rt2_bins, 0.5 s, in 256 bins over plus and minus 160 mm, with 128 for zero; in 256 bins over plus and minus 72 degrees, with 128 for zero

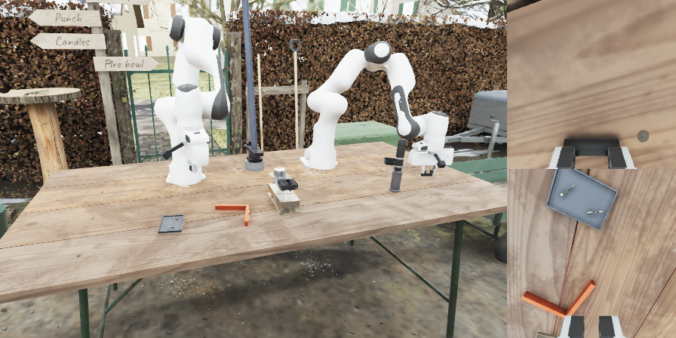R 429 -361 188, 0 0 -100, -97 -26 0, 12. L 358 776 30, 0 0 -100, -28 -96 0, 26. Camera 1521 -467 575, -90 27 -34, 29 96 0

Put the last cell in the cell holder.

0 128 128 128 128 128 128 218 128 128 124 128 128 128 172
